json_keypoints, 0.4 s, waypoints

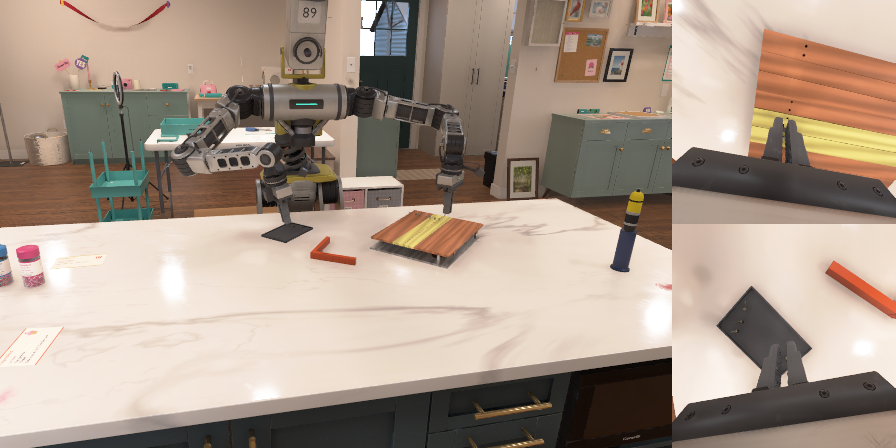R 384 -113 63, -8 22 -97, 97 23 -3, 9. L 434 400 80, 0 -1 -100, 68 -73 0, 6. Base. Camera 1789 -300 559, -91 22 -34, 23 97 2
{"right": {"points": [393.8, -139.8, 179.5, 369.9, -116.3, 63.3, 398.4, -109.5, 62.5]}, "left": {"points": [434.4, 401.1, 199.8, 442.8, 390.9, 79.9, 425.0, 409.9, 79.8]}, "base": [0.0, 0.0, 0.000]}

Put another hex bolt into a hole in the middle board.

{"right": {"points": [389.1, -161.9, 158.9, 374.5, -164.3, 38.9, 403.6, -158.4, 38.9]}, "left": {"points": [436.6, 402.1, 193.8, 443.2, 394.6, 73.8, 429.5, 409.2, 73.8]}}
